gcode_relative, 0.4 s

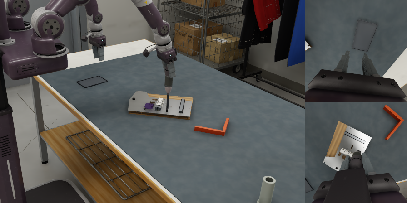R 572 -282 205, 25 -5 -97, -17 -98 1, 36. L 473 205 151, 6 1 -100, -10 100 0, 40. Base. Camera -430 -1482 845, 54 71 -45, 80 -59 2

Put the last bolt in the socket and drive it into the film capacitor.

T1 G91 G1 X0.1 Y0.1 Z-3.2 A0.0 B0.0 C0.0 S26.1
